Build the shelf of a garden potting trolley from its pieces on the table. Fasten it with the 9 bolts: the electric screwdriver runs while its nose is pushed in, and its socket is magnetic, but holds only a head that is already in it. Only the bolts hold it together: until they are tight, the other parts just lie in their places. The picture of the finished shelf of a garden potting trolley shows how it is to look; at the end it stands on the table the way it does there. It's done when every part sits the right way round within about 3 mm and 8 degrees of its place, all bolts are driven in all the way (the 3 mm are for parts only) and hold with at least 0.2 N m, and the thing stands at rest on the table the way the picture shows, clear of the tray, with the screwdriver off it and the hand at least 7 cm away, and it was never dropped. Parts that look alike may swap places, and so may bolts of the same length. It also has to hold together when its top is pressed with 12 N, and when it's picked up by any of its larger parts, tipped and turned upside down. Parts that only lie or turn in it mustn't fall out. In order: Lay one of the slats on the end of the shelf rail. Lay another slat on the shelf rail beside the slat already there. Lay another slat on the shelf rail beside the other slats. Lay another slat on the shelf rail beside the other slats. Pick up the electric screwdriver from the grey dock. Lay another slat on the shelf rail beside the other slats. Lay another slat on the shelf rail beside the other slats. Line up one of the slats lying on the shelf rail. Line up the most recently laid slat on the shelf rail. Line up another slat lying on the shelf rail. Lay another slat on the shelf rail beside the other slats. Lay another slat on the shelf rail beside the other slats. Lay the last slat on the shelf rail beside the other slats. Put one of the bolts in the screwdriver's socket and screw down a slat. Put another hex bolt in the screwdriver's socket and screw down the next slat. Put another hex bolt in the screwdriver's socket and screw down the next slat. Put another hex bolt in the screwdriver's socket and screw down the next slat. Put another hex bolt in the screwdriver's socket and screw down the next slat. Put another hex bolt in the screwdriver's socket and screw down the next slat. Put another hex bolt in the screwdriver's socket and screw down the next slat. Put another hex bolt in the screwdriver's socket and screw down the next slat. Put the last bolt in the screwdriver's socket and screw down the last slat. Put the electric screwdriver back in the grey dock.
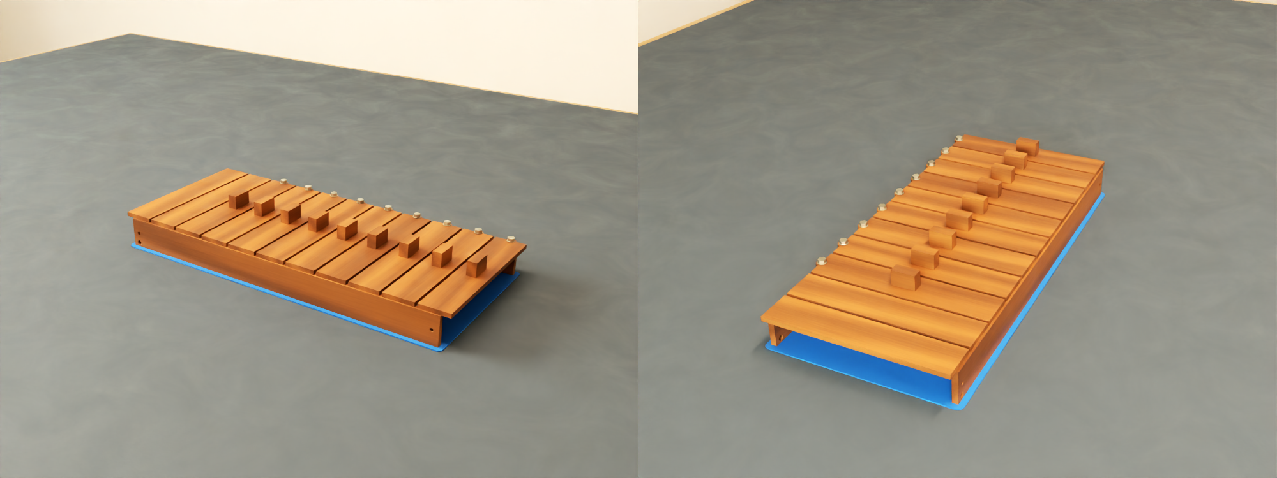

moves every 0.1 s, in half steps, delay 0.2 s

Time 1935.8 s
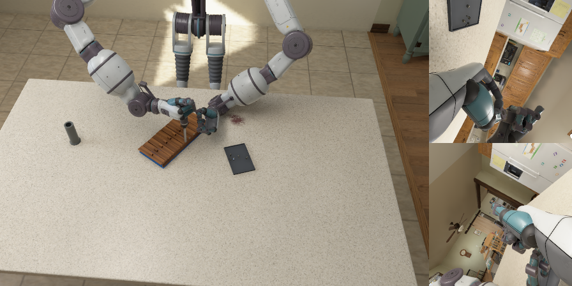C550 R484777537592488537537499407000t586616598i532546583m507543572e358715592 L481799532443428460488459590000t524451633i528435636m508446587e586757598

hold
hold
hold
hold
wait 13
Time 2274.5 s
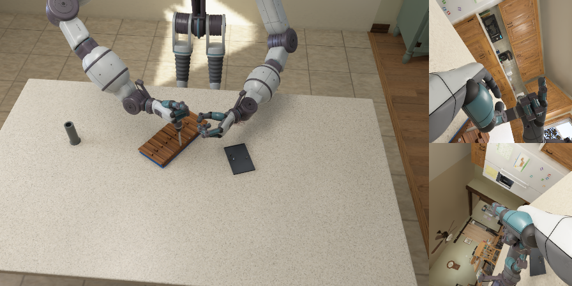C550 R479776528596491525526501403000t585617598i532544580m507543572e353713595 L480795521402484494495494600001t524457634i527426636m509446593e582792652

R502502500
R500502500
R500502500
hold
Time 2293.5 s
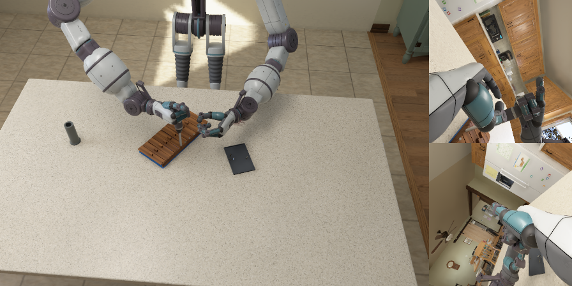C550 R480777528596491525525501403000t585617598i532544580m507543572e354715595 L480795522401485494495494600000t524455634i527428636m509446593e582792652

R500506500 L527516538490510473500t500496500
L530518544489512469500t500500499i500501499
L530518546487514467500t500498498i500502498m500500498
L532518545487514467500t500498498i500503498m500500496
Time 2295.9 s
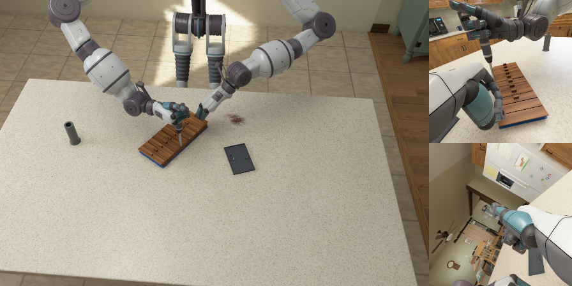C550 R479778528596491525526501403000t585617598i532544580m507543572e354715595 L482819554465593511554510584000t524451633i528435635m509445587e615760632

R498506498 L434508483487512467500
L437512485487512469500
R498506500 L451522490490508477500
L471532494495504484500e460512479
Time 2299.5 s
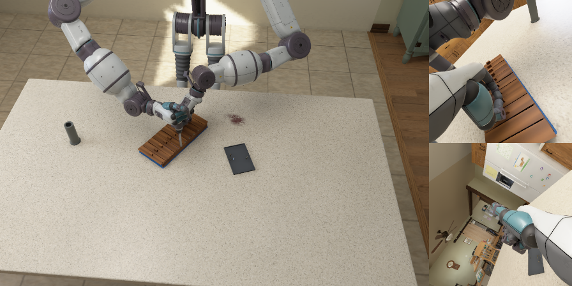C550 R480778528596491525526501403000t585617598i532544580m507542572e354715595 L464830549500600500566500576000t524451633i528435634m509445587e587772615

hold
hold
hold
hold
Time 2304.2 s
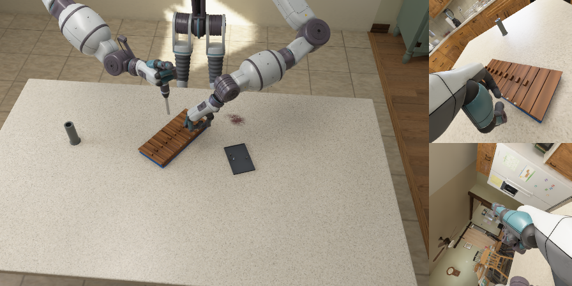C550 R471721522597492521522503402000t585617598i532544580m507543572e338680606 L483822537500600499596500529002t524458633i527426635m509446593e602749604

R496476496500500502500 L546502470502536500500
R498490498 L546506474502538500500
L546502472500538500500
L544502472500538498500
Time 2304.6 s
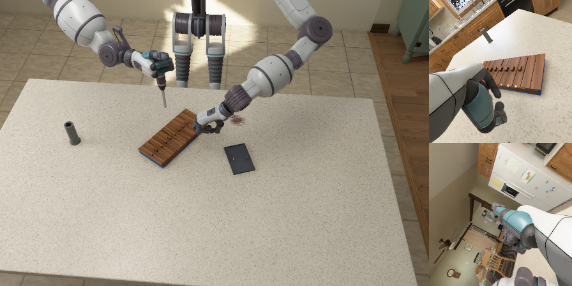C550 R469712521598492520521503402000t585617598i532544580m507543572e336674608 L492823532499600499600501501002t524458633i527426635m509446593e602746601

L544504472502538498500
L544502472502538498500
L546502472502538498500
L546504474502538498500e471486468
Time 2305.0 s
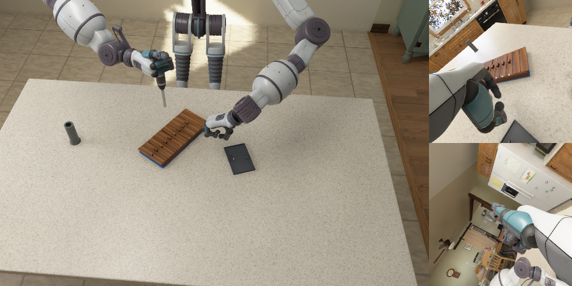C550 R469712521598492520521503402000t585617598i532544580m507543572e336674608 L502824526499600499596501473002t524458633i527426635m509446593e598745597

L546504474500538498500
L546502472500536498500
L544502472502538496500
L544502472500538496500
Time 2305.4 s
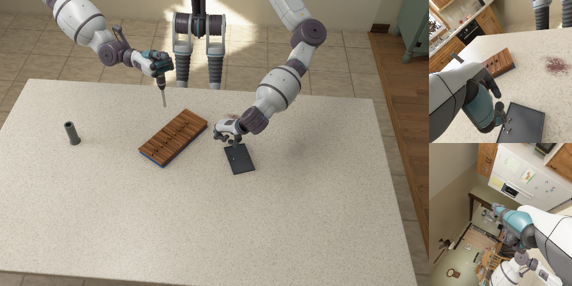C550 R469712521598492520521503402000t585617598i532544580m507543572e336674608 L512824520498600499584501446002t524458633i527426635m509446593e593743591

L542504472500538496500
L544506474500536496500
L542506474500536496500
L536512479500530496500
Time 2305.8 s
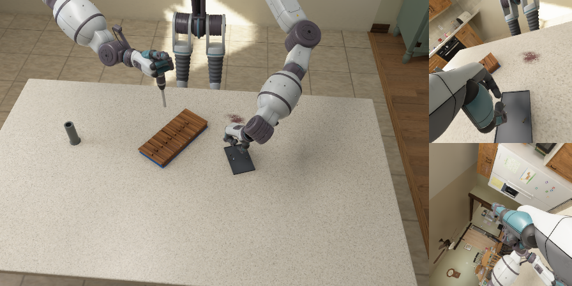C550 R469712521598492520521503402000t585617598i532544580m507543572e336674608 L522824514498600499566501425002t524458633i527426635m509446593e586740585

L525520486500522498500
L515528491500512496500
L508532495500506496500e475502490
L502530500
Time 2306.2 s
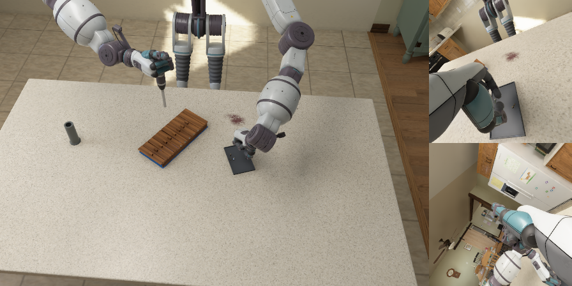C550 R469712521598492520521503402000t585617598i532544580m507543572e336674608 L529827509497600500548501412002t524458633i527426635m509446593e578739581

L502522500
L502514502
hold
hold
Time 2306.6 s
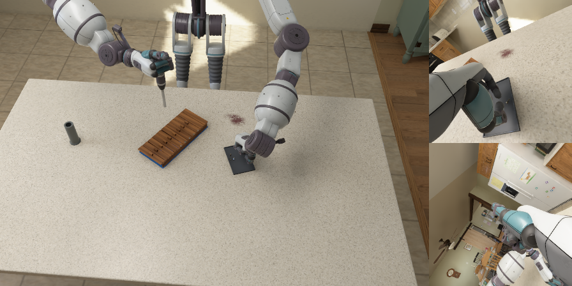C550 R469712521598492521521503402000t585617598i532544580m507543572e336674608 L530833509499600500545500411002t524458633i527426635m509446593e574740579

hold
hold
hold
hold
hold
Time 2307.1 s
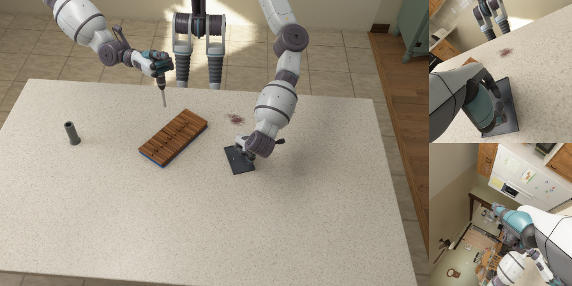C550 R469712521598492520521503402000t585617598i532544580m507543572e336674608 L530834509499600499545500411002t524458633i527426635m509446593e574740579

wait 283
L500502502
L502504504
L506508505
L510512505
L511514507
L508512505
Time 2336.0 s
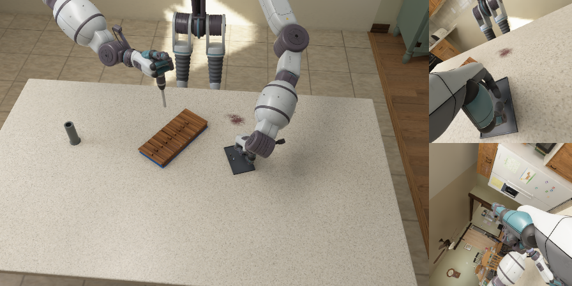C550 R469712521598492520521503402000t585617598i532544580m507543572e336674608 L531835509499600499545500411002t524458633i527426635m509446593e574741580

L506510503500498500500
L502510502
L500510502
L500508502
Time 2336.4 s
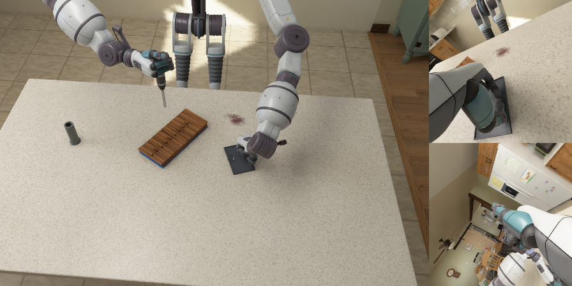C550 R469712521598492520521503402000t585617598i532544580m507543572e336674608 L533837510499600499546500411002t524458633i527426635m509446593e575742581

L502506500
L500504500
hold
hold
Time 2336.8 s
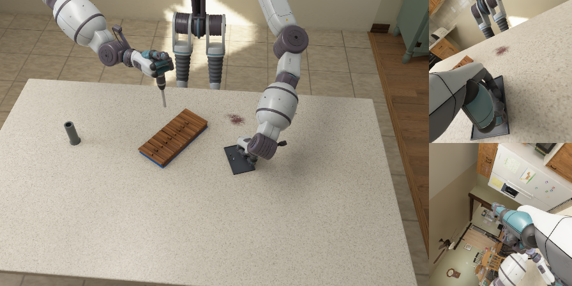C550 R469712521598492520521503402000t585617598i532544580m507543572e336674608 L533839511499600500546500411001t524458633i527426635m509446593e574743581

hold
Li499499501
Li499498501
hold
hold
hold
hold
hold
hold
Li499498501
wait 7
Lt500498500i500501501
Lt500495500i500504500
Li500505500
Lt500496500i500505500
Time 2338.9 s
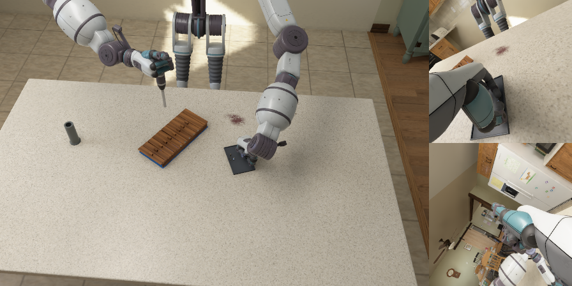C550 R469712521598492520521503402000t585617598i532544580m507543572e336674608 L533839511499600500546500411001t524457633i527426635m509446593e574743581

Lt500497500i500504500
Lt500497500i500504500
Lt500496500
Lt500500499i500501500
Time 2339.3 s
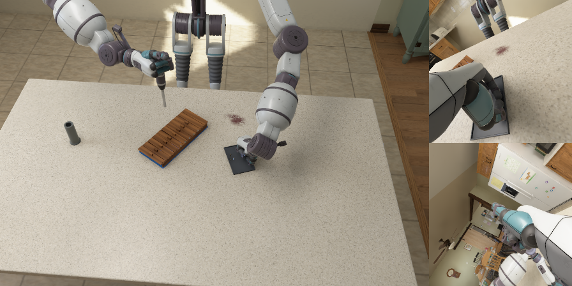C550 R469712521598492520521503402000t585617598i532544580m507543572e336674608 L533839511499600500546500411000t524452633i527432635m509446593e574743581

Lt501498499i501502499m500500497
Lm500501496
Li500502499
Lm500500496
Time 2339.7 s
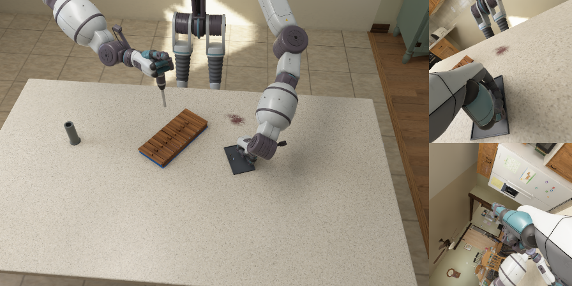C550 R469712521598492520521503402000t585617598i532544580m507543572e336674608 L533839511499600500546500411000t524450633i528434635m509446591e574743581

Lm500500496
Lm500500496
Lm500499497
hold
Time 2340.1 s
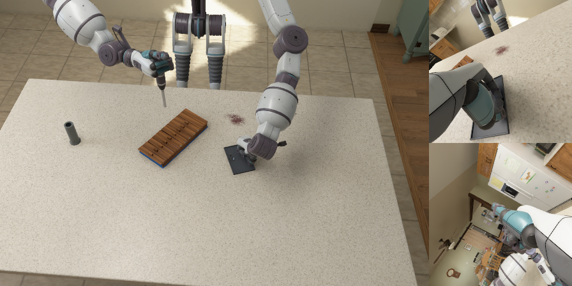C550 R469712521598492521521503402000t585617598i532544580m507543572e336674608 L533839511499600500546500411000t524450633i528434635m509446586e574743581

hold
Lm500500499
hold
L500496500
L500490500
L500484500t500498499
L500484500
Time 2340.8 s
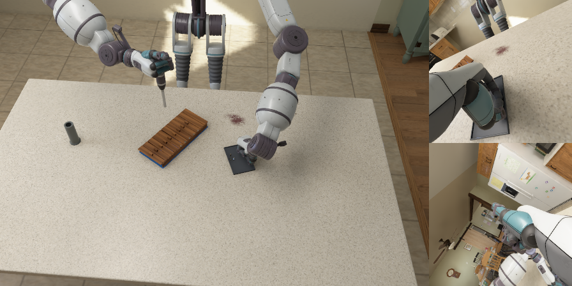C550 R469712521598492520521503402000t585617598i532544580m507543572e336674608 L533839511499600500546500411000t524450633i528434635m509445583e574743581

hold
L500498500
hold
hold
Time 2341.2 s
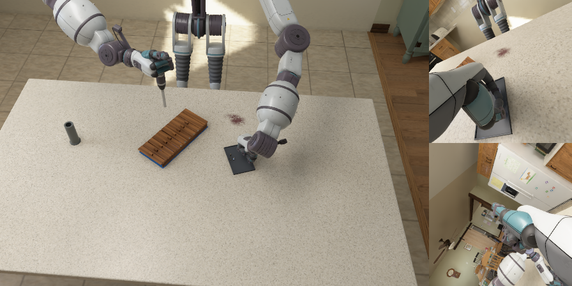C550 R469712521598492521521503402000t585617598i532544580m507543572e336674608 L533836511499600499546500411000t524450633i528434635m509445583e576742581

hold
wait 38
L498500500
L488502497
L480508496
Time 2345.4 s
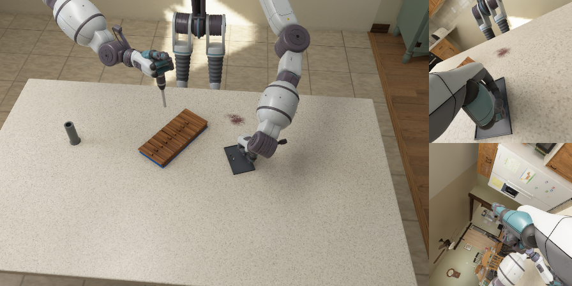C550 R469712521598492520521503402000t585617598i532544580m507543572e336674608 L533836510499600500546500411000t524450633i528434635m509445583e575742581

L484510495
L494512499
L500510500
hold
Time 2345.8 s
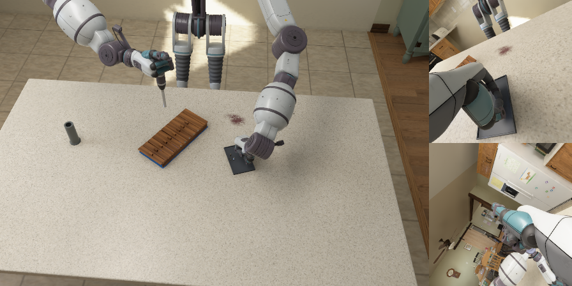C550 R469712521598492520521503402000t585617598i532544580m507543572e336674608 L530838510499600500546500411000t524450633i528434635m509445583e572743580

L502502500
hold
hold
hold
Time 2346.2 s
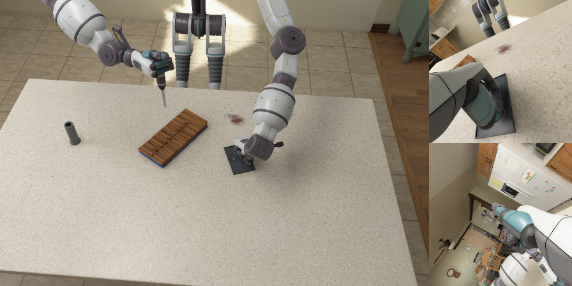C550 R469712521598492521521503402000t585617598i532544580m507543572e336674608 L530839510499600500546500411000t524450633i528434635m509445583e571743580

hold
hold
Li500501500
Lt500499500
Lt500501500i500499500
